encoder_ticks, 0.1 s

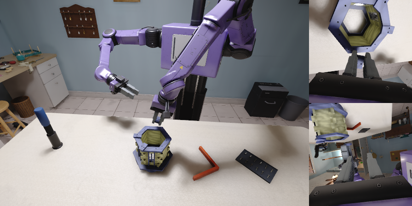R joints 84 83 72 115 143 61 62, 402 -187 236, 0 94 -34, -100 0 0, 34. L joints 134 -13 23 95 21 -38 -140, 481 -15 184, -1 -27 -96, 27 -93 26, 19. Torso joints 795. Base. Camera 942 199 620, -74 -37 -56, -45 89 1
3004,2998,2865,3359,3672,2742,2751,34,3575,1905,2314,3132,2289,1617,460,19,795,0,0,2048

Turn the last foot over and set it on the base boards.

3003,2997,2864,3358,3673,2742,2749,34,3561,1860,2322,3083,2154,1548,491,0,796,0,0,2048
